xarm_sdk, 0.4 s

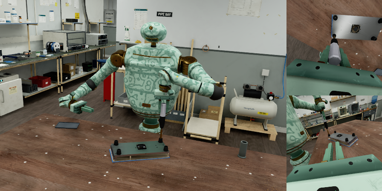R 365 -299 932, 15 99 -7, 99 -15 0, 10. L 347 158 999, 0 0 -100, 36 -93 0, 29. Base. Camera 1757 454 1515, -92 -27 -29, -30 95 5
right.set_servo_cartesian([364.9, -298.7, 931.9, -179.4, -85.9, 80.6])
right.set_gripper_position(80)
left.set_servo_cartesian([347.3, 157.5, 999.5, 179.8, -0.1, 21.2])
left.set_gripper_position(226)
base.move(0.0, 0.0, 0.0)

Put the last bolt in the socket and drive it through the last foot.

right.set_servo_cartesian([365.2, -298.6, 932.0, -179.5, -85.8, 80.7])
left.set_servo_cartesian([347.5, 154.5, 996.8, 180.1, -0.1, 21.2])
left.set_gripper_position(148)
